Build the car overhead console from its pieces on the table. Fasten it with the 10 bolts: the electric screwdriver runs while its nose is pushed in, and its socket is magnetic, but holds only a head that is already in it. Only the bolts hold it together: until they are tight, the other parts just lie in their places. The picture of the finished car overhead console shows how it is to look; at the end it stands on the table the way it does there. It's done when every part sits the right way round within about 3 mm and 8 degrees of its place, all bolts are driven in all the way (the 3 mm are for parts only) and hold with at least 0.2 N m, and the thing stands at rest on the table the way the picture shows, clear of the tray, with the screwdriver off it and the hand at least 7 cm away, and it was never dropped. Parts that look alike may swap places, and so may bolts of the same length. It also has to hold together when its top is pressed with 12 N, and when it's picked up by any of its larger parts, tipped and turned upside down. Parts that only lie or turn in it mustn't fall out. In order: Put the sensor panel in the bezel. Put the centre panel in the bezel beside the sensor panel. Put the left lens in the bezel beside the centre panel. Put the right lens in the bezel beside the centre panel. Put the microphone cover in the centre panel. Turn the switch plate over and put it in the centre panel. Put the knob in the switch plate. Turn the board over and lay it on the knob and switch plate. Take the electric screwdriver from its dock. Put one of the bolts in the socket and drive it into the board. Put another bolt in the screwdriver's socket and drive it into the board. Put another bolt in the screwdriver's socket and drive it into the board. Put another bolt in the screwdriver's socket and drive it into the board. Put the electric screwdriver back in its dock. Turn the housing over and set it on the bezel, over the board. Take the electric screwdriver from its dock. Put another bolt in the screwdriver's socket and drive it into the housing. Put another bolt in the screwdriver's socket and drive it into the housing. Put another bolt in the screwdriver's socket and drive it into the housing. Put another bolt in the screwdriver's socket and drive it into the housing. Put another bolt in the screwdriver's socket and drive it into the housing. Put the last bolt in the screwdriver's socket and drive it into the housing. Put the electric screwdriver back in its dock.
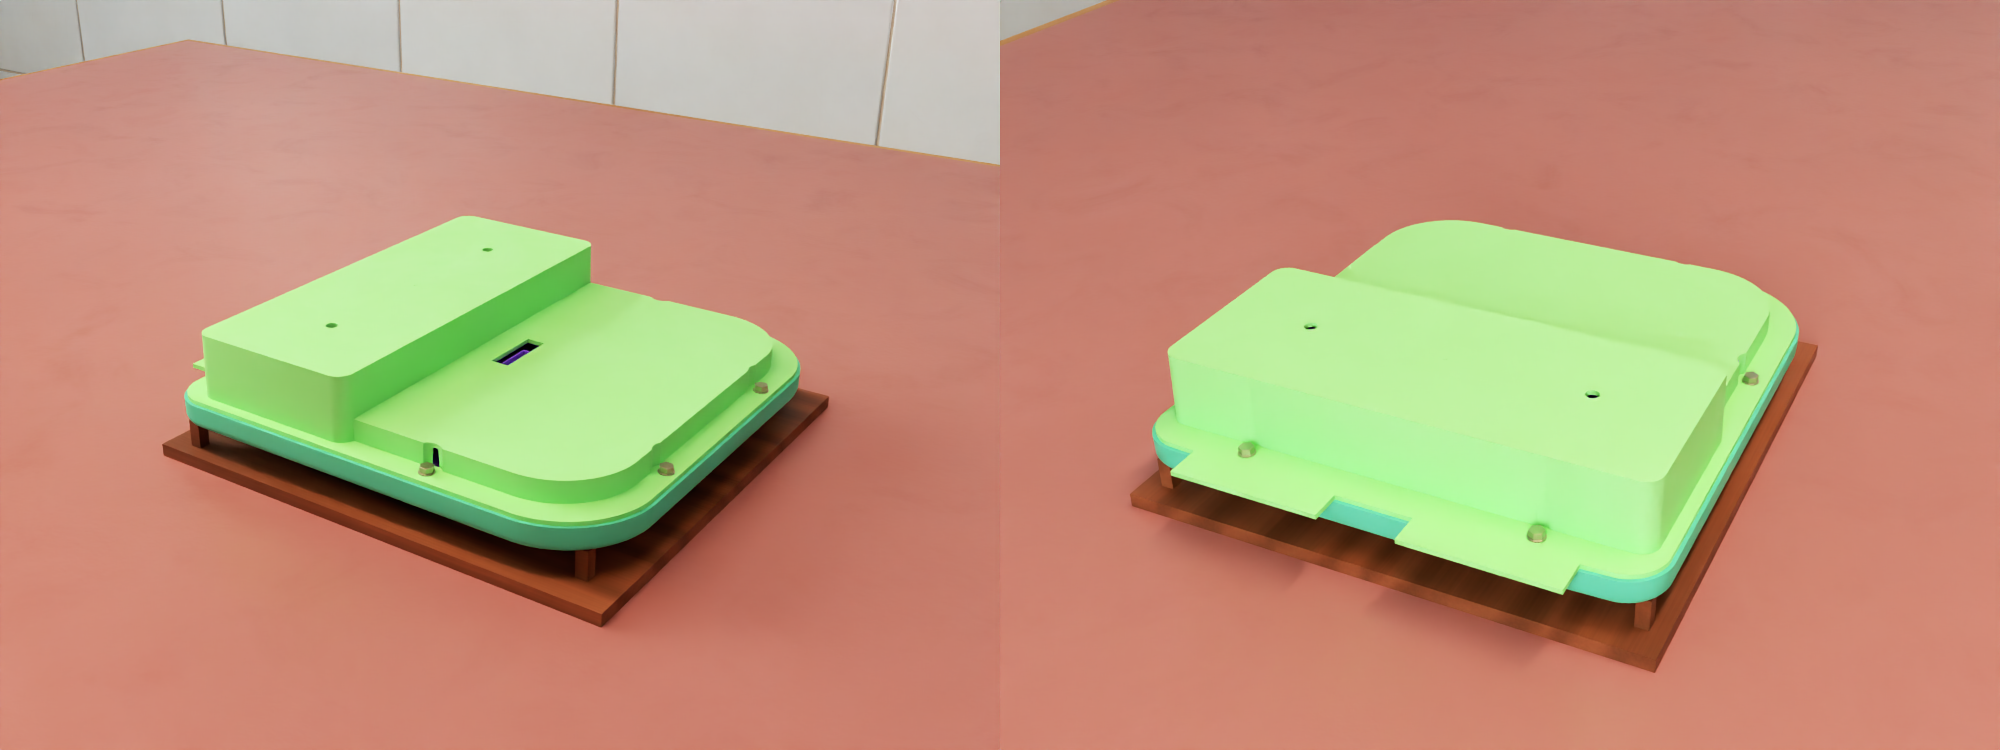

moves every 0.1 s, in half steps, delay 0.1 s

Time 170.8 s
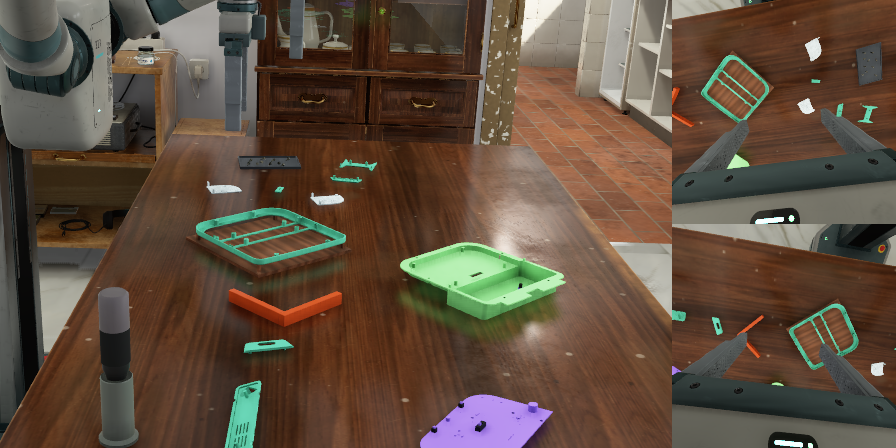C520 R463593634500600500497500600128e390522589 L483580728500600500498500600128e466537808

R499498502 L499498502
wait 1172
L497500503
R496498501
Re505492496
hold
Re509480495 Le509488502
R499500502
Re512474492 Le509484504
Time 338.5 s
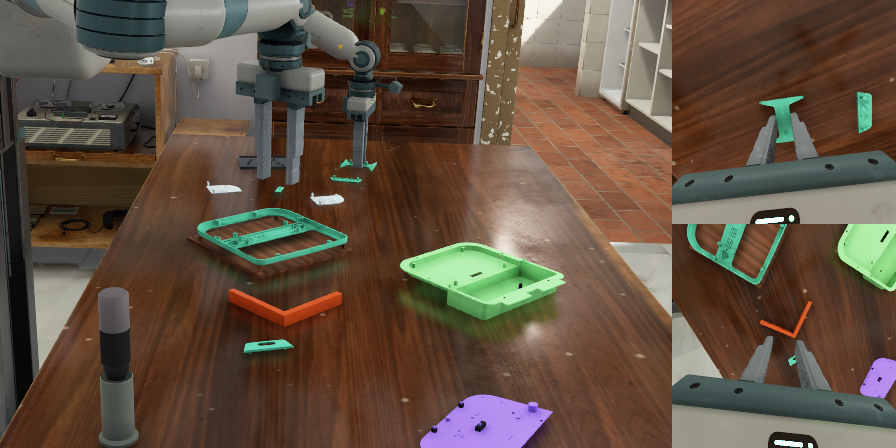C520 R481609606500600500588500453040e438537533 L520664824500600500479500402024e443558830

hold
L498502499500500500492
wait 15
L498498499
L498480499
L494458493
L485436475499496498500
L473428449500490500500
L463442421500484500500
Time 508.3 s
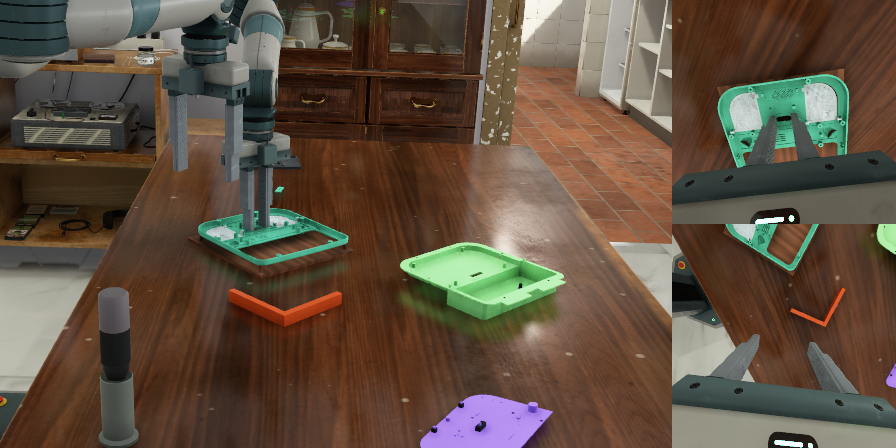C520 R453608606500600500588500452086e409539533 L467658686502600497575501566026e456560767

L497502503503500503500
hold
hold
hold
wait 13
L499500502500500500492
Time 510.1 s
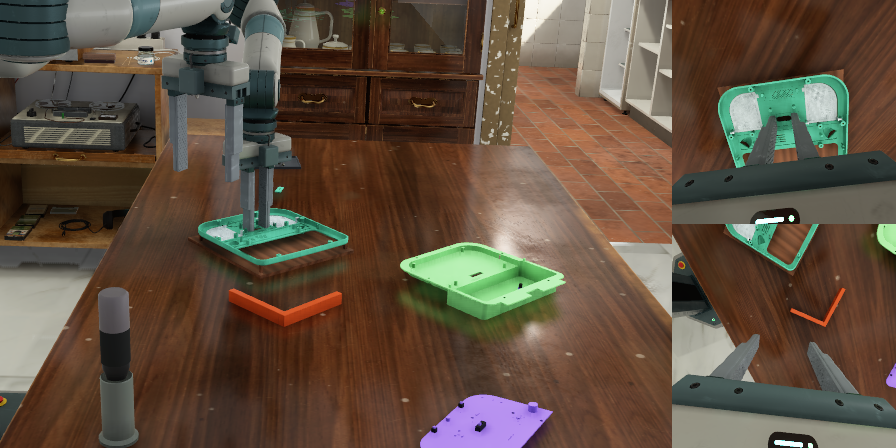C520 R453608606500600500588500452086e409539533 L467658686500600499575501566026e456560766

hold
hold
hold
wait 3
L496488501
L496474501
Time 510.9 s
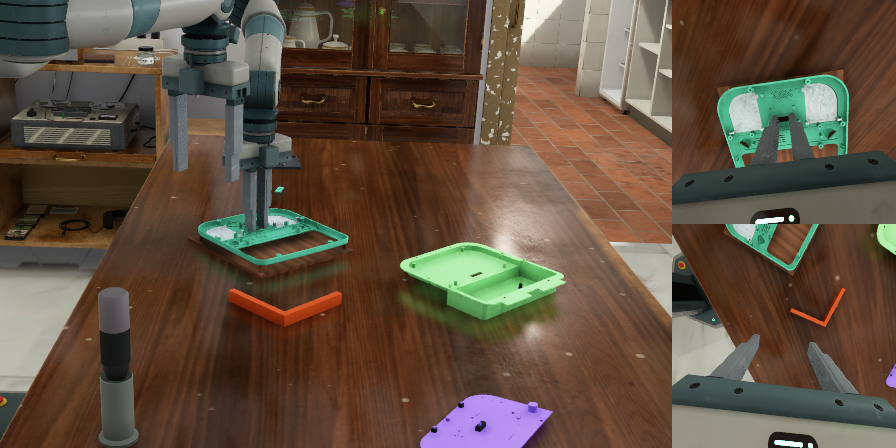C520 R453608606500600500588500452086e409539533 L467658686500600499575501566018e456560766

L499462502e507472502
L499458504
L499466504
L499478502
hold
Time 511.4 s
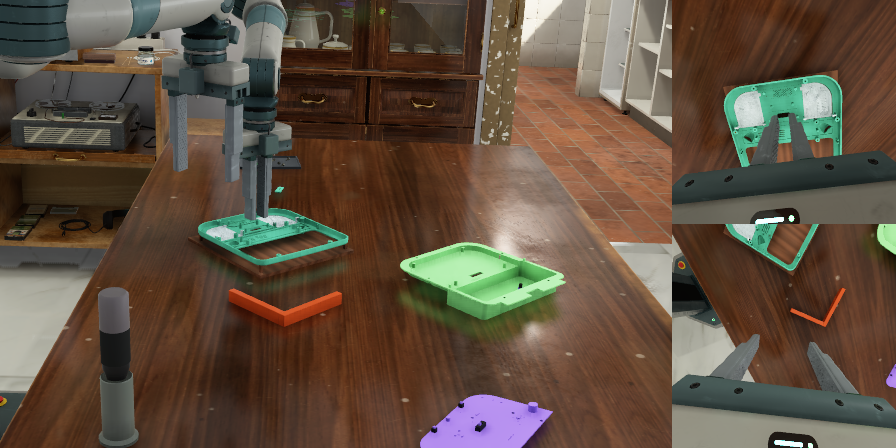C520 R453608606500600500588500452086e409539533 L467652686500600499575500566018e457555767

hold
hold
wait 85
L499488502
L499470502
L500454515500488500500
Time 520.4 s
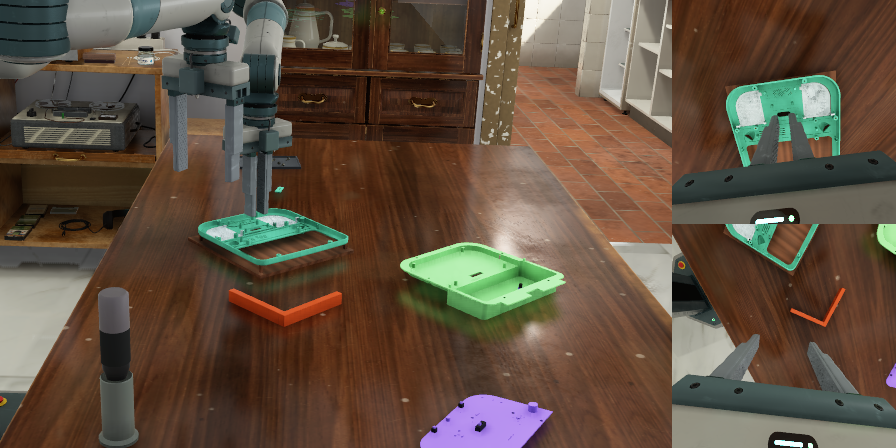C520 R453608606500600500588500452086e409539533 L467650686500600499575501566018e457555767

L501450539500468500500
L503462572501442502504
L509480599501418502500
L512500617501402502500
L510510626500396500497
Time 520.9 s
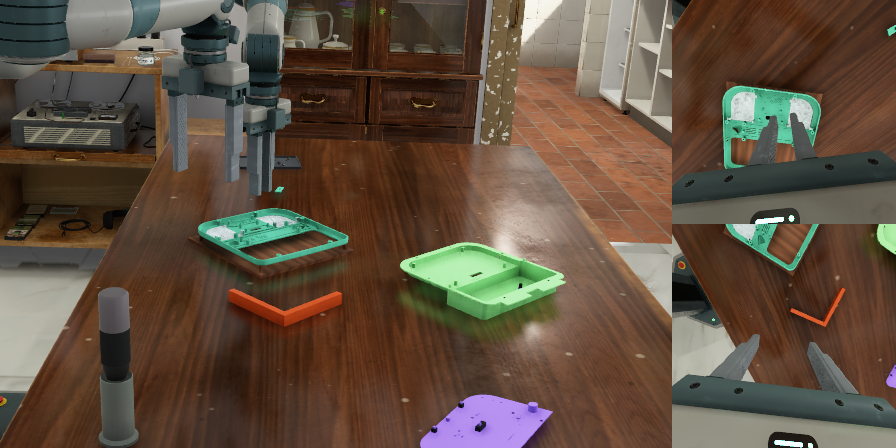C520 R453608606500600500588500452086e409539533 L469643698500600499549501587022e456550777

L509516628500394500500
L509518630500394500500
L510520632501392502500
L512518634501392502500e440508598
L512516634500394500500
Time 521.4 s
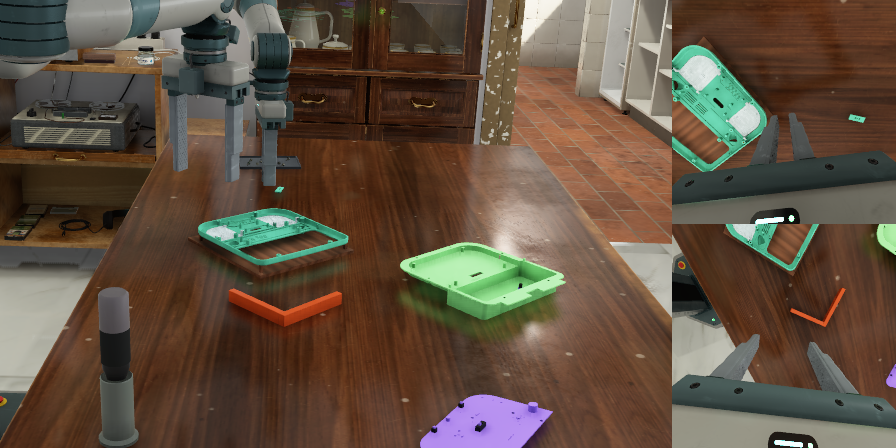C520 R453608606500600500588500452086e409539533 L471647724500600499474501597019e445554800

L512514634502394499500
L512512632502394499500
L511512630500394500500
L509518620500402500500
L506524602500416500500
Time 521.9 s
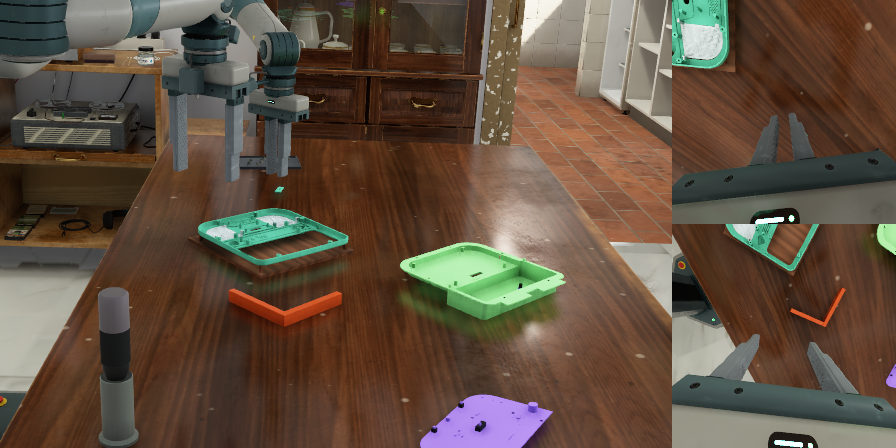C520 R453608606500600500588500452086e409539533 L473650752500600499414500552019e431555818

L502530574502440499500
L502534543502464499500
L501530518
L499522504
L498512501
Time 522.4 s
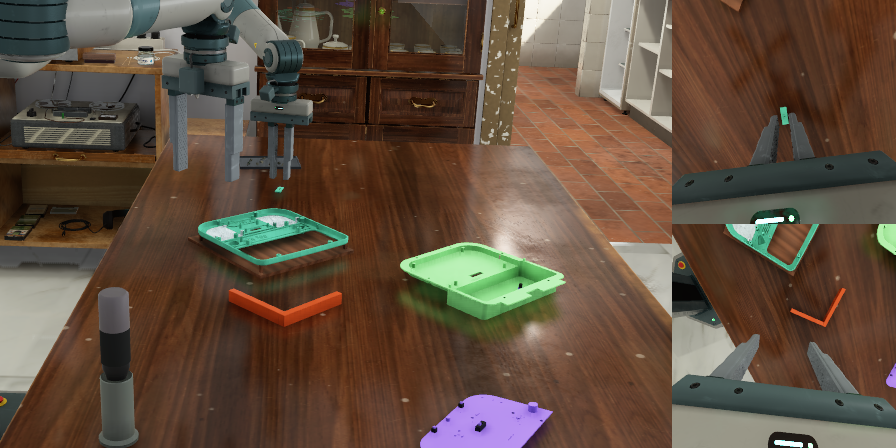C520 R453608606500600500588500452086e409539533 L474656764500600500402500519019e423558825

hold
hold
L496498501
hold
hold
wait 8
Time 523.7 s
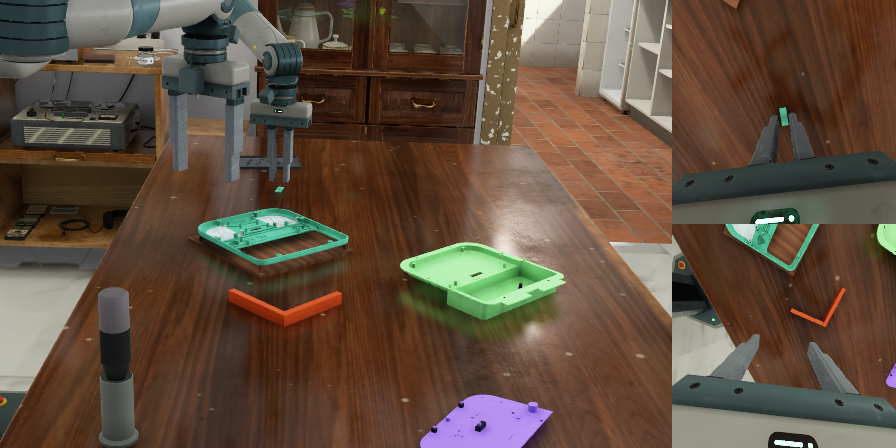C520 R453608606500600500588500452086e409539533 L474657764500600500402500519019e423559825

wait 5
L498508501e507500496
Re505494503 L500520500
L500530500
L498532501
L496528501
L497518503
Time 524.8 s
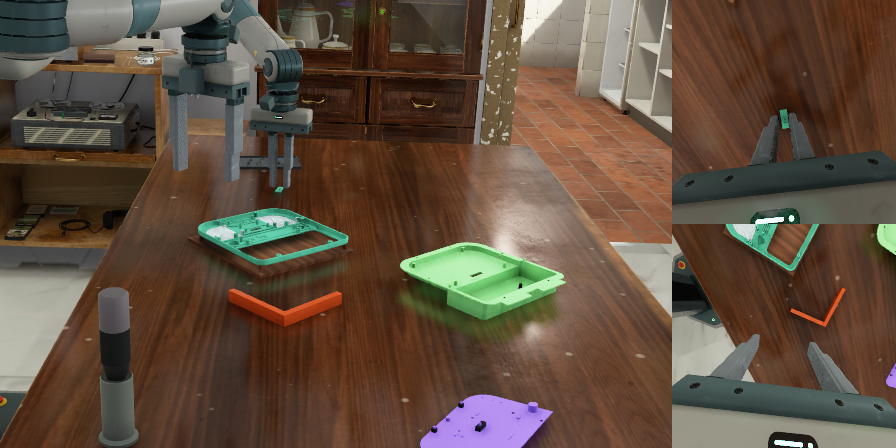C520 R453608606500600500588500452086e409538533 L474661764500600500402500519019e424560824

L498508501
L500502500
hold
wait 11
L498496501
L498492501
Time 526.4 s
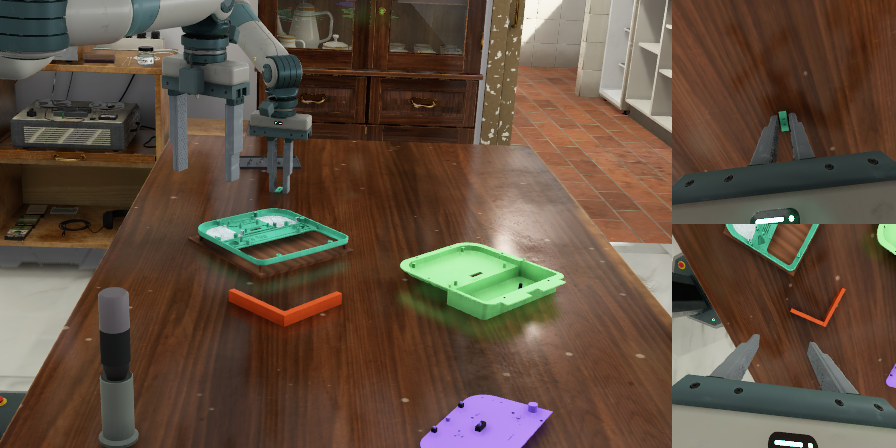C520 R453608606500600500588500452086e409538533 L474664764500600500402500519019e424561824

L498490501
L500490500
hold
hold
hold
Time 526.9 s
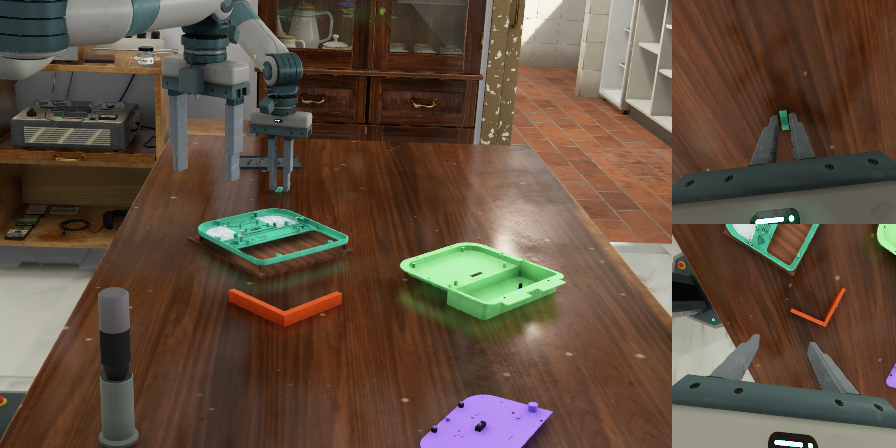C520 R453608606500600500588500452086e409538533 L474663764500600500402500519019e424560824

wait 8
L498498501500500500488
hold
hold
hold
hold
hold
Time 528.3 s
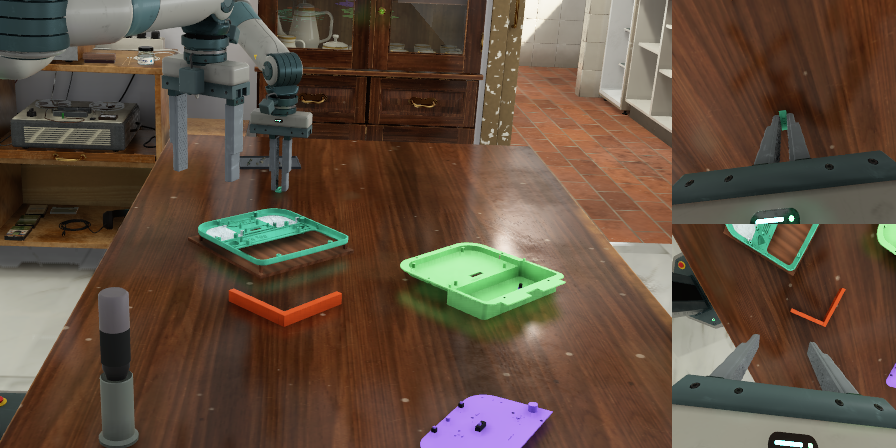C520 R453608606500600500588500452086e409538533 L474663764500600500402500519012e424560824

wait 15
L498484499
L497466497
L495442483500504500500
L490430463500510500500
L488436429500518500500
L486456398500524500500
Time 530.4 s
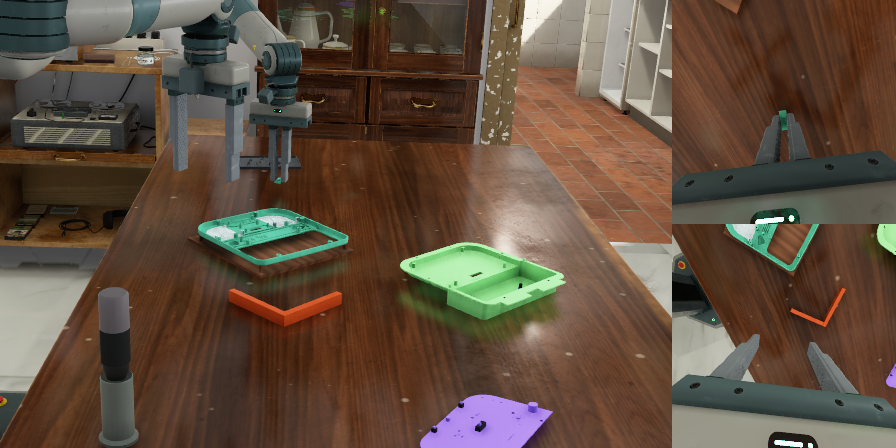C520 R453608606500600500588500452086e409538533 L474655762500600500402500521012e424557825

L486474377500530500500
L489482370500532500500e571504418
L488484368500532500500
L488486368500532500500
L489486370500532500500
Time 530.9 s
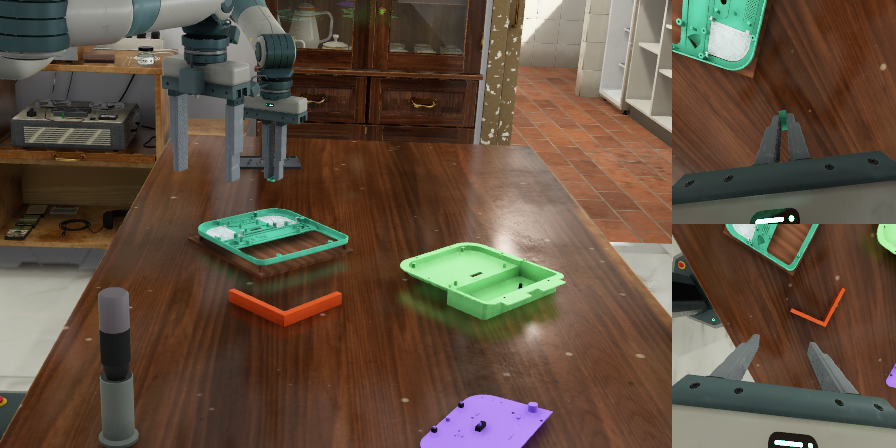C520 R454608606500600500588500452086e409538533 L472649738500600500408500540012e436557812

L492486374498532501500
L492486374498532501500
L489486372498532501500
L485486371500532500500
L483486374500532500500e544498384
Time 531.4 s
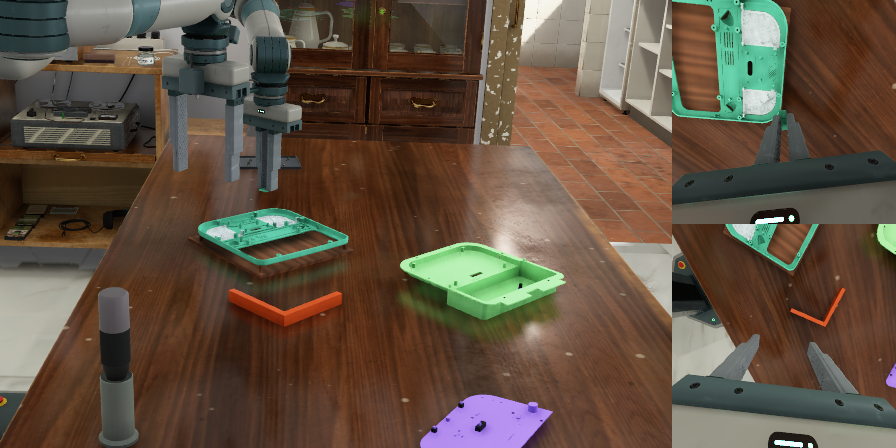C520 R453608606500600500588500452086e409538533 L470646711499600500420500560012e449558791

L485494386499530498500
L486508404499524498500
L489522437499516498500
L491532467
L495532491498504501500
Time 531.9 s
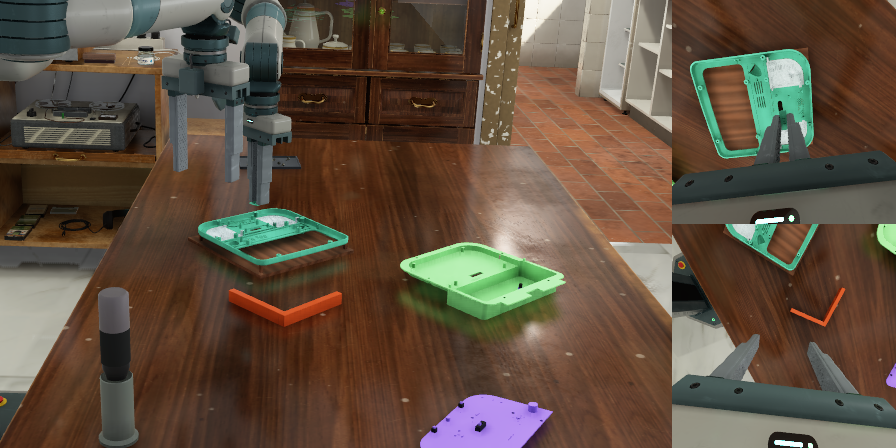C520 R453608606500600500588500452086e409539533 L468647688500600501433499574012e456559770

L496524499
L498512501
L498506501
hold
L498502501
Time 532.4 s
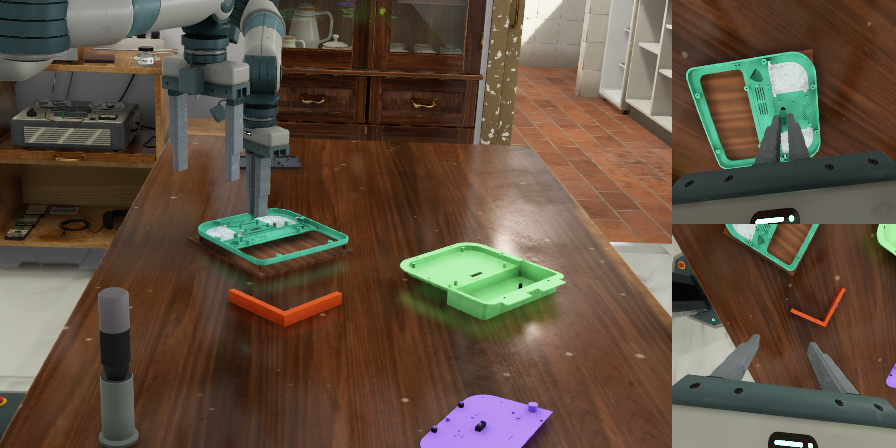C520 R453608606500600500588500452086e409539533 L468651687499600500435500576012e455563769

hold
hold
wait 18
L496502501
L496510499
L496518499
